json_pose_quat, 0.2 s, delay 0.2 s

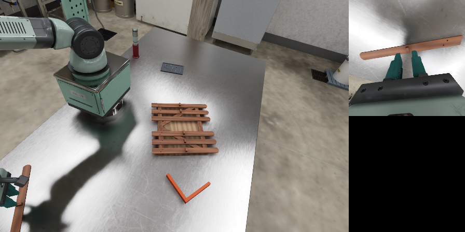R 37 -536 66, 0 0 -100, 63 -78 0, 26. Camera 527 -560 773, -16 64 -75, 92 37 12
{"arm": {"position": [0.037, -0.536, 0.066], "rotation": [0.000, 0.943, 0.333, 0.001], "gripper": 0.026}}

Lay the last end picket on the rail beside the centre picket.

{"arm": {"position": [0.038, -0.536, 0.063], "rotation": [0.001, 0.943, 0.333, 0.000]}}
